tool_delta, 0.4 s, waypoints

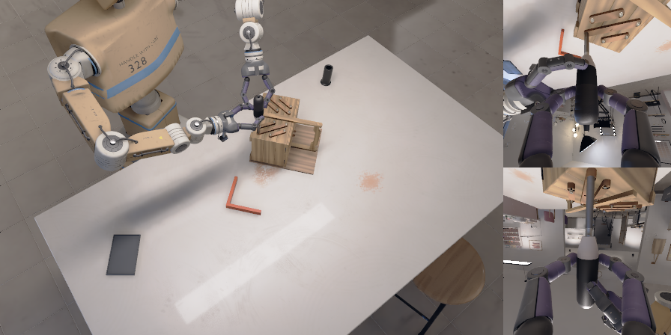R 26 1098 939, 87 19 46, -47 0 88, 28, tips 0 -22 145, 0 23 146. L 28 1059 946, 10 78 -61, 98 1 18, 28, tips 0 22 145, 0 -23 146. Base. Camera 2135, 0 84 55, 100 0 0

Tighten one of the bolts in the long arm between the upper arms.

R500500500500500500485t500528487i500460479 L502500503500501500485t500473488i500541477 B500500500
